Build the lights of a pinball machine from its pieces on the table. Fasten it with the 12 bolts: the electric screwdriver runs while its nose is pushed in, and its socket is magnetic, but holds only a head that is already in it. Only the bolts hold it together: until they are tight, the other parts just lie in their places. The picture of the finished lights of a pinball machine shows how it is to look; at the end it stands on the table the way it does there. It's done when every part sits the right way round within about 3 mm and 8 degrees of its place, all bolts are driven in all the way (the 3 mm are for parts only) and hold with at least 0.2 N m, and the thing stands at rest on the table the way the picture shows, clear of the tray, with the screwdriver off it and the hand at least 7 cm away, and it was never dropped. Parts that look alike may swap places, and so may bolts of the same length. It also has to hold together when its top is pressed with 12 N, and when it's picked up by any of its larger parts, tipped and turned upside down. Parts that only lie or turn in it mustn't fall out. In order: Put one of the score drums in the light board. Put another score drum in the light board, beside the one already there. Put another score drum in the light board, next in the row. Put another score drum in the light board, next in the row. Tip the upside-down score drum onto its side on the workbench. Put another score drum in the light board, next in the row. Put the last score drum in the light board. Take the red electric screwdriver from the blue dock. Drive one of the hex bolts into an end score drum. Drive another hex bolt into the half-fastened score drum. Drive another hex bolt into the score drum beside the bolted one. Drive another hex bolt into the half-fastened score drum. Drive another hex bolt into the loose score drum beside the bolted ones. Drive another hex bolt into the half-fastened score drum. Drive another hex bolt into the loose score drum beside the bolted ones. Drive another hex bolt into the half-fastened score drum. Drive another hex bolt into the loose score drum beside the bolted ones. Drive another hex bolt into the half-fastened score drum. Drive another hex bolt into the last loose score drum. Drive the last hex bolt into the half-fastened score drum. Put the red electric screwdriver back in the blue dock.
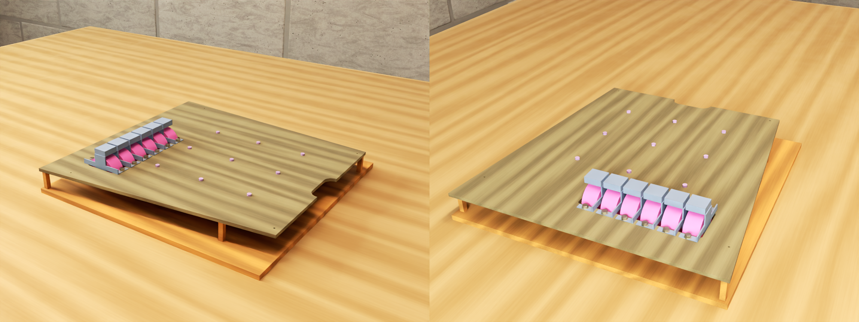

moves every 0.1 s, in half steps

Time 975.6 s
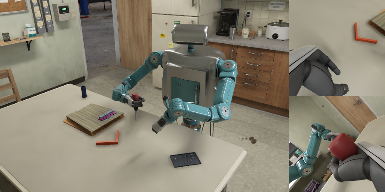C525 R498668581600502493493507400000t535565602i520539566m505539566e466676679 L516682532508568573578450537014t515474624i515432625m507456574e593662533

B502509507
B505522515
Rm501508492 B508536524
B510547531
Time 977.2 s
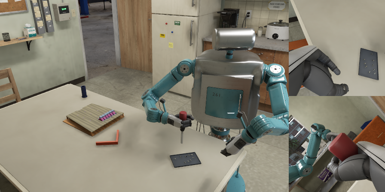C525 R559668527598502519519507402000t535565602i520539566m506539566e504676613 L589681485490568573566450556014t515474624i515432625m507456574e664662505

hold
hold
hold
hold
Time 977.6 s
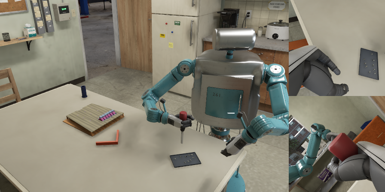C525 R560668527598502519519507402000t535565602i520539566m506539566e504676613 L589682485490568573566450556014t515474624i515432625m507456574e664662505

hold
Rm499508492
hold
hold
hold
Rm500508492
hold
hold
hold
Rm501508492
hold
hold
hold
hold
hold
hold
hold
Rm500508492
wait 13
Rm499508492
hold
hold
Rm500508492
hold
hold
hold
Rt499503498
hold
Rm501508492
hold
hold
hold
hold
hold
hold
Rm500508492
hold
hold
hold
hold
Rt499502499
hold
hold
hold
hold
hold
hold
hold
Rm499508492
hold
hold
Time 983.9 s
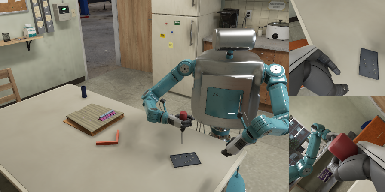C525 R560668527598502519519507402000t535565602i520539566m505539566e504676613 L589682484490568573566450556014t515474624i515432625m507456574e664662505

Rm500508492
hold
hold
hold
Rt500503498
hold
Rm501508492
hold
hold
hold
hold
hold
hold
Rm500508492
hold
hold
hold
Rt499502499
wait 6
R500504500
R498522500m499508492
R496544501
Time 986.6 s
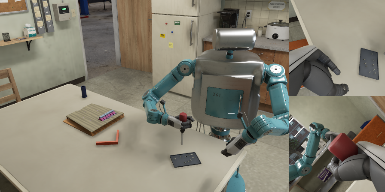C525 R560671527598502519519507402000t535565602i520539566m505539566e505677613 L589682484490568573566450556014t515474624i515432625m507456574e664662505

R496560499
R496566499
R498560500
R498546500
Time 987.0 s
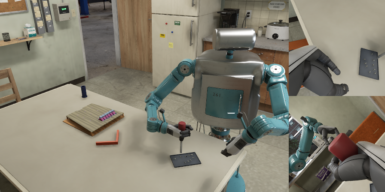C525 R559684527598502519519507402000t535565602i520539566m505539566e509681613 L589682484490568573566450556014t515474624i515432625m507456574e664662505

R500528500m501508492
R500516500
R500508502500500502500
R500506502
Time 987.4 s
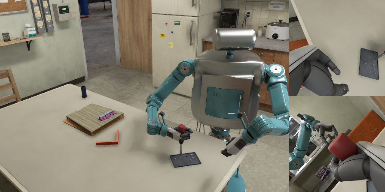C525 R559688527598502519519507402000t535565602i520539566m506539566e511682613 L589682484490568573566450556014t515474624i515432625m507456574e664662505

hold
Ri502509491
hold
hold
Rt499502498
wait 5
Rt499502499i501508491
Rm499508492
hold
hold
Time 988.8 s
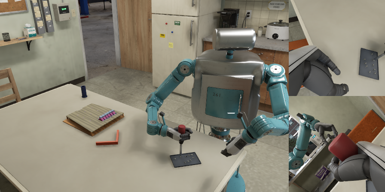C525 R559688527598502519519507402000t534565603i520539567m505539566e511682613 L589682484490568573566450556014t515474624i515432625m507456574e664662505

Rm500508492
hold
Rt499502500
hold
hold
hold
Ri501508491
Rt500503498
Rm501508492
hold
Rt499503497
hold
hold
hold
Rm500508492
hold
Rt499502499
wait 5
Ri501508490
hold
Rt499501499m499508492
hold
hold
Rm500508492
hold
hold
R500504500
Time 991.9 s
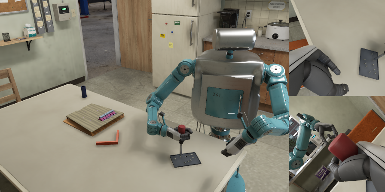C525 R559688527598502519519507402000t534565601i520539566m505539565e511682613 L589682484490568573566450556014t515474624i515432625m507456574e664662505

R500510502t500502500
R500512502
R500510500m501508492
R500506500
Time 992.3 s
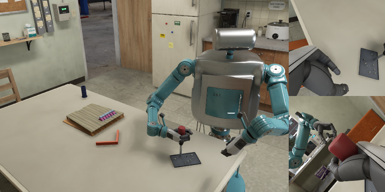C525 R559691527598502519519507402000t535565603i520539566m505539565e512683613 L589682484490568573566450556014t515474624i515432625m507456574e664662505

Rt500503498
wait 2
Ri501508491
R500500500500502500500t499503498
hold
